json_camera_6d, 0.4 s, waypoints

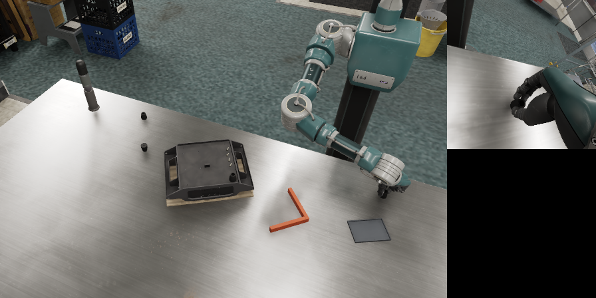R 538 141 1252, -1 70 72, 80 -42 42, 13, tips 15 33 125, 24 59 126, 6 63 126, -10 41 58, -21 41 53. Base. Camera 1010, 1 -70 -71
{"arm": {"position": [0.538, 0.141, 1.252], "rotation": [-0.596, -0.580, 0.556, 0.803, -0.421, 0.421], "gripper": 0.013, "thumb": [0.015, 0.033, 0.125], "index": [0.024, 0.059, 0.126], "middle": [0.006, 0.063, 0.126], "ring": [-0.010, 0.041, 0.058], "little": [-0.021, 0.041, 0.053]}, "base": [0.000, 0.000, 0.000]}

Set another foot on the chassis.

{"arm": {"position": [0.534, 0.106, 1.218], "rotation": [-0.589, -0.582, 0.561, 0.808, -0.417, 0.416], "gripper": 0.000, "thumb": [0.016, 0.043, 0.123], "index": [0.023, 0.055, 0.125], "middle": [0.006, 0.057, 0.124], "ring": [-0.010, 0.042, 0.057], "little": [-0.021, 0.040, 0.053]}, "base": [0.000, 0.000, 0.000]}
